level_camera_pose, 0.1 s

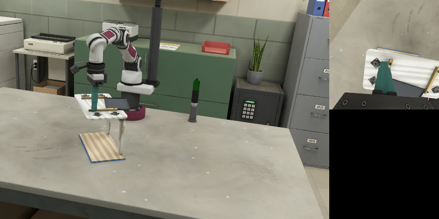R -229 455 1308, -1 100 1, -47 -1 88, 0. Camera 669, 3 32 95, 100 -9 0
R443614577499600501453499588000

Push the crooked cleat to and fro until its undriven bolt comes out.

R443615577499600501453499588000
